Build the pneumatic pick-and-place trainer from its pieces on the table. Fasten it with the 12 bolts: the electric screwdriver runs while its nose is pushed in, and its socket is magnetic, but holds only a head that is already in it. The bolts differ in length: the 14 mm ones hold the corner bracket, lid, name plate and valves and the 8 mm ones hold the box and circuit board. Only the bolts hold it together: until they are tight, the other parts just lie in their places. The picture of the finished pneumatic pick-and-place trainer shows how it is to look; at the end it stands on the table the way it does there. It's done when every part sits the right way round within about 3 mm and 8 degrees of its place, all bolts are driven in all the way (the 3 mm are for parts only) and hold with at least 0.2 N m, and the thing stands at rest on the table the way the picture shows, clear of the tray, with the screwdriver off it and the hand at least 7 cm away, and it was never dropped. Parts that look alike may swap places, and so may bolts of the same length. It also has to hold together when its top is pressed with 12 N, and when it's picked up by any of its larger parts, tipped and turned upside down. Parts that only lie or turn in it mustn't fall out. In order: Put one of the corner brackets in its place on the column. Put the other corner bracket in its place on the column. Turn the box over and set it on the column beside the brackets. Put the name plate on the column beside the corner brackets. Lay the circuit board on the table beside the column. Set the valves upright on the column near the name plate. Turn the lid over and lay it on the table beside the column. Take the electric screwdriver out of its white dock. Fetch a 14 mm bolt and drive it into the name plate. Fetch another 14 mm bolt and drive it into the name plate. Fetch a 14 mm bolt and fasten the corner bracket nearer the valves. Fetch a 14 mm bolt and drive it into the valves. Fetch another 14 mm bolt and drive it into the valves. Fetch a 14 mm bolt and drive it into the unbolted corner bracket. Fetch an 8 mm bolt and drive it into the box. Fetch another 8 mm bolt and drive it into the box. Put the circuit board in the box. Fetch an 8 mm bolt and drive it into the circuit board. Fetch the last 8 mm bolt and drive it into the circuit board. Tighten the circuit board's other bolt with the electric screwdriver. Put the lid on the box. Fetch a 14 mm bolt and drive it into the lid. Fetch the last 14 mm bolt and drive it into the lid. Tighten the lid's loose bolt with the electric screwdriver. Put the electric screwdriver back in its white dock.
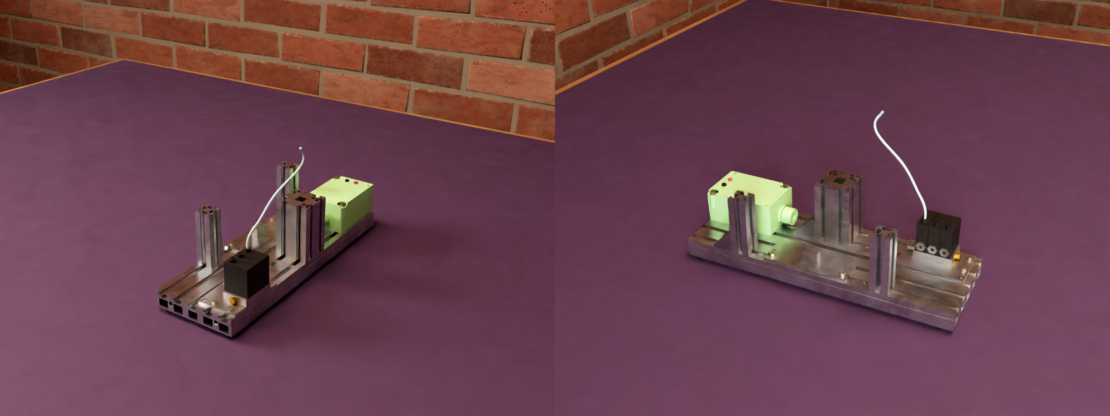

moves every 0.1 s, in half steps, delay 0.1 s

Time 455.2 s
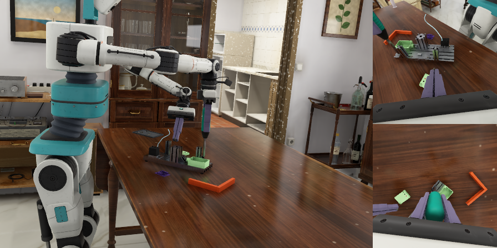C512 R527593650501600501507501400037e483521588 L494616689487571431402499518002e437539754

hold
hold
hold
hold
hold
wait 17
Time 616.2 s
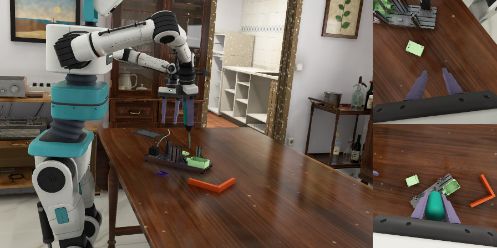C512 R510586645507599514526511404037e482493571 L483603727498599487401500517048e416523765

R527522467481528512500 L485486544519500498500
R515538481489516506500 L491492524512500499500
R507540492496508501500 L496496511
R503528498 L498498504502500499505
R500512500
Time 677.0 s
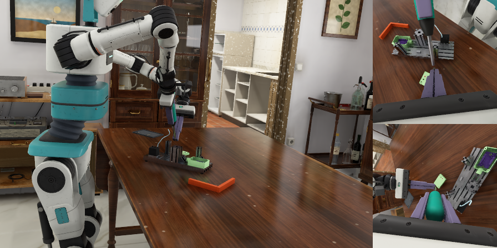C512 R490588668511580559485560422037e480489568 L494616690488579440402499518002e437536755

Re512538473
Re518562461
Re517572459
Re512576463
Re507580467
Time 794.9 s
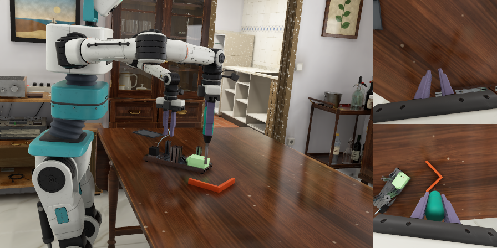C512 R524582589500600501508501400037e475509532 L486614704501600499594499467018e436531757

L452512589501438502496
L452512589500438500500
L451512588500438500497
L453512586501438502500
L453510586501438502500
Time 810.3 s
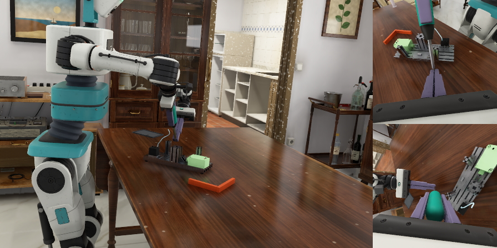C512 R491590670511579560485561422037e484526555 L495616689487571431402499518002e437539754

R497500502499496496500
R497500502500492493500
R500500503498488491500
R503498500497484490500e502486503
R504500499498482487500
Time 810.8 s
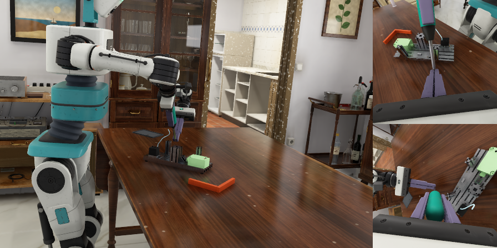C512 R490590670512579560492561421037e484526556 L495617690487572432402499518002e437539754

R503500498499478483500
R500502497497474480500
R499502498495472476500
R501502502495468474500
R501502502494464472500
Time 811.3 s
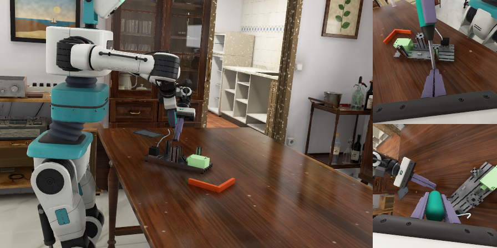C512 R491591670511579560520557421037e484523556 L495617690487572432402499518002e437540754

R501502502495462471500e502478509
R501502502494462469500
R501502502494460469500
R501502502494460469500 L499496496
R503500500494460469500
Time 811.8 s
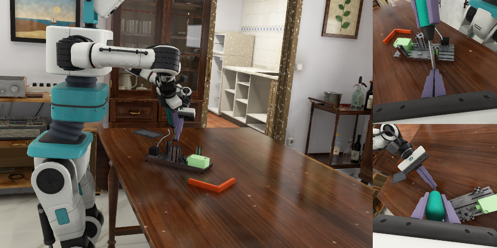C512 R491591670511579560561542433037e485518557 L495617690487572432402499518002e437540754

R502500499496468475500
hold
R501500502499496496500
hold
hold
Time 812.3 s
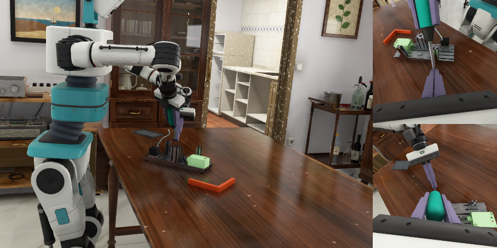C512 R491591670510579560581528449037e485515558 L495616690487572432402499518001e437540754

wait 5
L499500498498500501514
L499500498500500500509
hold
hold
hold
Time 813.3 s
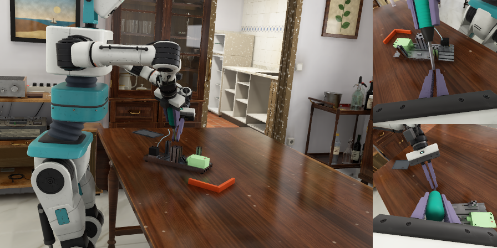C512 R491591670511579560581528448037e485515558 L494616689487572432402499518012e437540754

R500498500 L500500500
R499496498 L501498502
R500488493 L502490509
R502476486498502501500 L500484520500496503500
R509462476496508501500 L496484531502486506500
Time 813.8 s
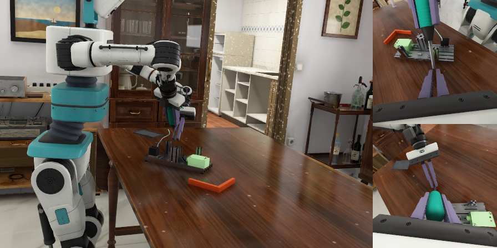C512 R491590669511579560581528448037e484515557 L495615691487572432402499518010e437539755

R523450467490516503500 L490490540504472509503
R541442464482524506500 L482498546506458515503
R557444459477530510500 L473506553509446521503
R569452455474538512500 L467512563511434527503
R572464450471544515500 L463514571512426529503
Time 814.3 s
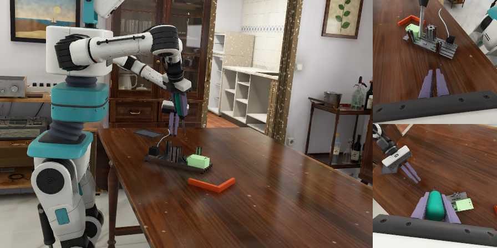C512 R502577659516588544566523429037e483503556 L490614703502575434403484480010e424534762

R574474446471546517500e499466541 L461512575512424529503
R576484445472546519500 L460512576513422530497
R576496445473546521500 L461512575513422530500
R567508449476542521500 L460514576513424530487
R557520456481536517500 L459512579513424530500
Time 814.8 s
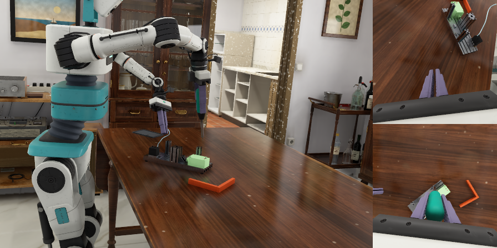C512 R522573644510599512526509404037e483497568 L479617723522586453449469420000e403523767

R542536466485528514500 L455512579513422530500
R524548479492518509500 L454512578512422529500
R513548490495510504500 L451514578512422529500
R506536498 L451514578513422530500
R500520500500500500500 L450512576513424530500e489500498
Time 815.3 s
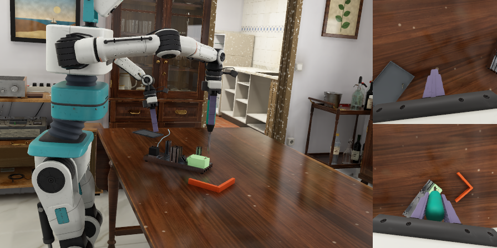C512 R530584638500600501507501400037e484506578 L467621745520596481525476406000e391517767

R500508500 L453510571512428529500
L459508561511436524500
R500496500 L468508550509448521500
L473506538506462515500
L483504523504476509500
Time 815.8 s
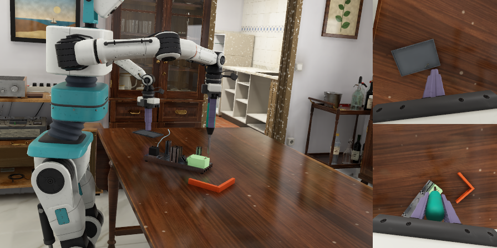C512 R530586638500600501507501400037e484508579 L457624761504600497577496436000e390517767

L490502513504486505500
L496500505502494503500
L498500501
hold
hold
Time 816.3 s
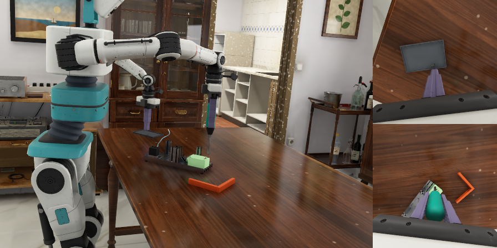C512 R530586638500600501507501400037e484508579 L455624764500600500583500444000e390517767

hold
hold
hold
hold
hold
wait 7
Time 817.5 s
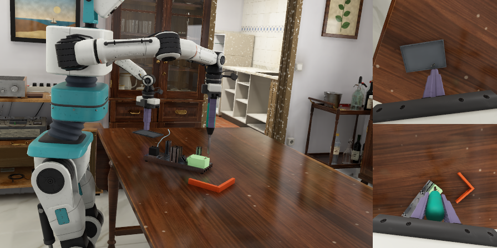C512 R530586638500600501507501400037e484508579 L455624764500600500582500443000e390517767

hold
hold
hold
hold
hold
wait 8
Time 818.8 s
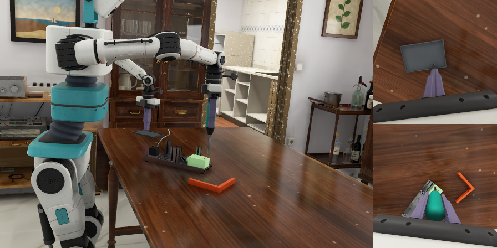C512 R530586638500600501507501400037e484508579 L455624764500600500582500443000e390517767

hold
hold
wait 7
R500500500 L500504500
R500504500 L501514502
R500510500 L501524502
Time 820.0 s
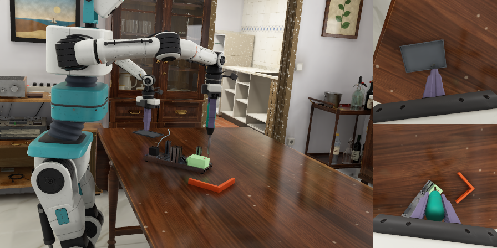C512 R530586638500600501507501400037e484508579 L455625764500600500582500443000e391517767

R500512500 L501534502
R498510501 L504534505
R500506500 L506520508
L510506513
R500496500 L512500516
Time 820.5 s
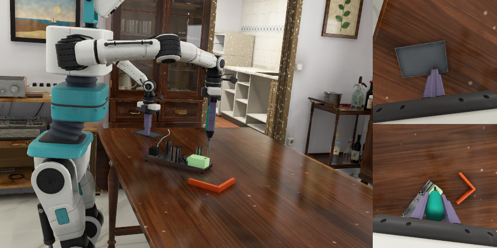C512 R530589638500600501507501400037e484509579 L456632765500600500582500443000e395520767

R498492501 L513498520
L511496517
R500496500 L507490510500500500514
L501474502500500500508
L495464496500500500509
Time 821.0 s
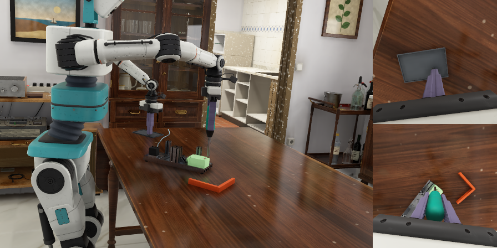C512 R530588638500600501507501400037e484509579 L459630769500600499582500443001e396521767

L494466495
L496476495
L498488497
hold
hold
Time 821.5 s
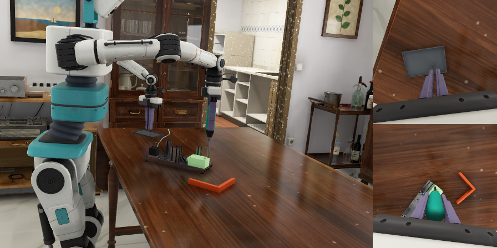C512 R530589638500600501507501400037e484509579 L458624768500600499582500443008e392518767

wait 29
R500500500e500494503 L500500500500502500500
R500506500 L498502501500506500500
R501510502 L495502504500514500500
R500510500 L492504506500526500500
R500510500 L492504506500528500500
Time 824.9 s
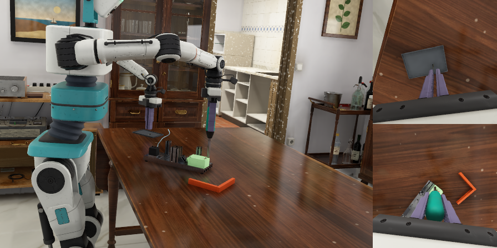C512 R530590638500600501507501400037e484509579 L457624769500600499577500437008e392518767

L494504505500522500500
L495502504500514500500
R503506500
L500500500500502500500
R501508502
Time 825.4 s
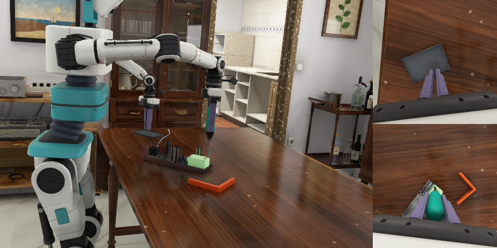C512 R530590638500600501507501400037e484510580 L455624770500600499567500426008e392518767

hold
R500506503
R498506501
hold
hold
